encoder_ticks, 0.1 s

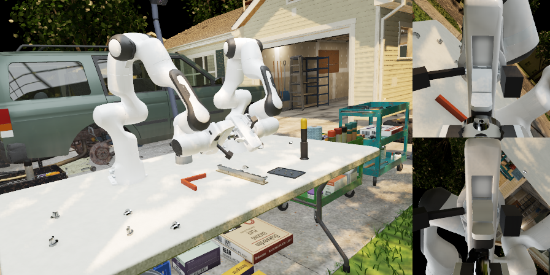R joints -3 16 24 145 107 77 -27, 434 -22 203, 1 100 -1, -71 0 -71, 11. L joints 10 16 12 144 109 79 -116, 433 7 202, -1 -100 -1, -70 0 72, 30. Camera 1389 -882 447, -78 60 -19, 62 78 -8
2016,2227,2321,3698,3271,2924,1737,11,2166,2227,2190,3684,3291,2946,731,30

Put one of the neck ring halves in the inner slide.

2016,2227,2321,3698,3271,2924,1737,25,2166,2227,2190,3684,3291,2946,731,25
